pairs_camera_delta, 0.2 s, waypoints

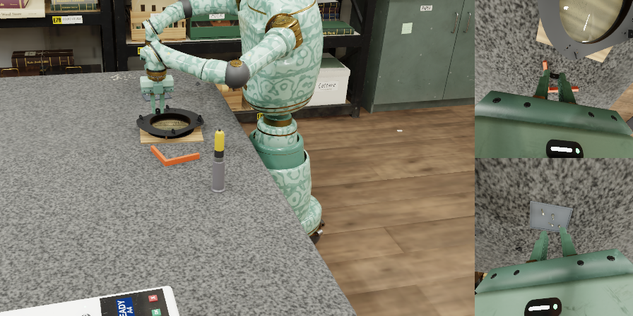R -360 -360 2484, -5 88 48, -69 32 -65, 24. L -283 -172 2047, -4 88 48, 97 -8 22, 18. Base. Camera 975, 4 -88 -47

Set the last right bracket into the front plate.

R: position x=+0 y=-1 z=+0 rotation rx=-0.4 ry=-0.1 rz=+0.0 | L: position x=-51 y=-17 z=+70 rotation rx=+1.3 ry=-17.1 rz=-9.8 grip=-17 | base forward=+0 left=-1 turn_left=+0.0
